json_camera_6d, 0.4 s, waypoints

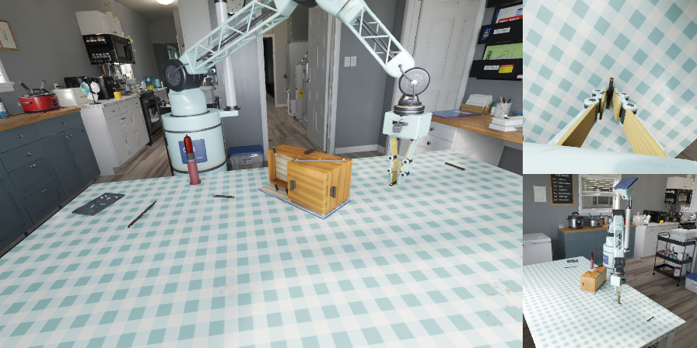R 509 12 925, 6 92 40, -56 -30 78, 17. Base. Camera 430, -6 -92 -39
{"arm": {"position": [0.509, 0.012, 0.925], "rotation": [-0.828, 0.272, -0.491, -0.558, -0.297, 0.775], "gripper": 0.017}, "base": [0.000, 0.000, 0.000]}

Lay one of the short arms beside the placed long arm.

{"arm": {"position": [0.509, 0.012, 0.925], "rotation": [-0.828, 0.272, -0.491, -0.558, -0.297, 0.775], "gripper": 0.000}, "base": [0.000, 0.000, 0.000]}
